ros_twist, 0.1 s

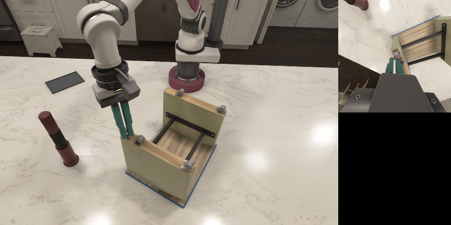R 485 -188 214, 16 11 -98, -53 85 1, 6. Camera 796 -96 610, -69 2 -72, -1 100 4

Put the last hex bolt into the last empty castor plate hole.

twist: {linear: {x: -0.002, y: 0.008, z: -0.019}, angular: {x: 0.00, y: 0.00, z: 0.00}}
gripper: {position: 0.000}
